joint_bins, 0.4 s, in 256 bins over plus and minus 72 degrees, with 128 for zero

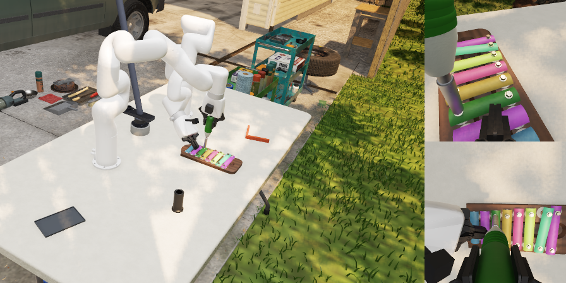R joints 6 5 37 120 8 57 -53, 387 16 187, -12 13 -99, 99 4 -11, 36. L joints 40 11 24 152 -122 48 159, 331 -3 49, 78 -26 -56, -31 -95 1, 0. Camera 1058 -1475 1010, -35 80 -49, 88 46 12

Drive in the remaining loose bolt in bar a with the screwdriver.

129 128 128 128 127 128 129 73 128 128 128 128 128 128 128 2
